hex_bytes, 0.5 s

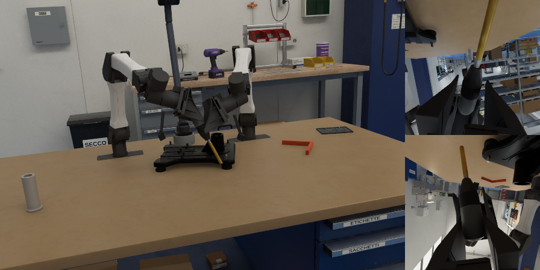R -31 288 1286, 93 34 16, -28 32 91, 38. L -12 328 1278, -86 34 -38, 28 -31 -91, 54. Camera 1251, -2 26 97, 100 6 0

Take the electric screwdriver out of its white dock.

800800800800800800A247FF8138188007F9807465
